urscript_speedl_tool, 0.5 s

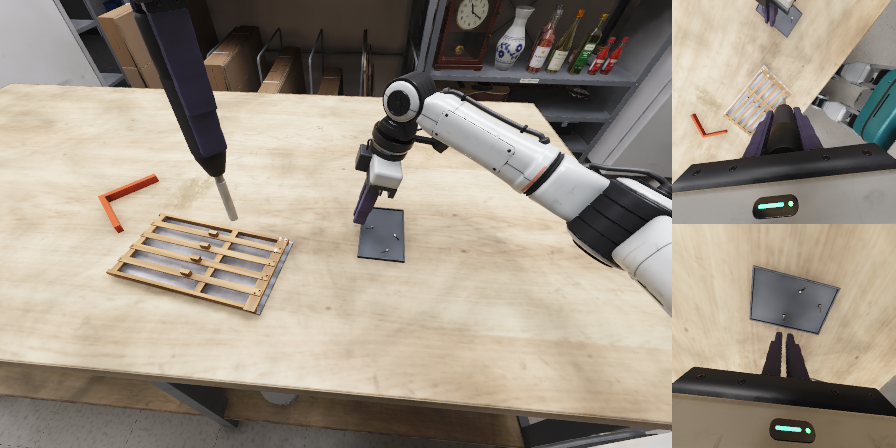R 51 449 431, -22 98 2, -6 1 -100, 8. L -135 160 272, 0 100 0, 61 0 -79, 36. Base. Camera 500, 0 74 67, 100 0 0

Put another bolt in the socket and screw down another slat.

speedl(in_tool([0.019, -0.008, 0.016, -0.02, -0.01, 0.04]), a=5) # right
rq_move(237) # right
speedl(in_tool([0.000, 0.000, 0.000, 0.00, 0.00, 0.00]), a=5) # left
rq_move(202) # left
set_base([0.000, 0.000, 0.000])
